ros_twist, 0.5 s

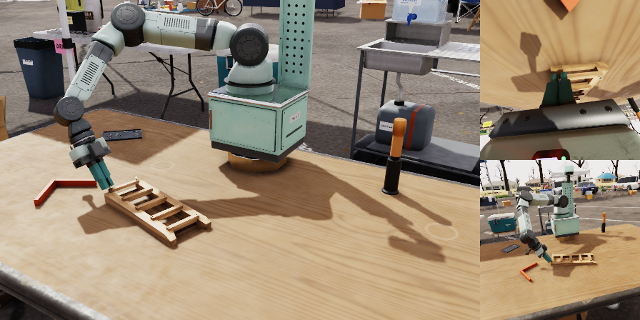R 451 -231 46, 2 52 -85, -100 9 3, 6. Camera 1232 675 616, -78 -47 -40, -52 86 0

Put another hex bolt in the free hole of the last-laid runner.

twist: {linear: {x: -0.002, y: -0.001, z: -0.003}, angular: {x: 0.00, y: 0.00, z: 0.00}}
gripper: {position: 0.000}
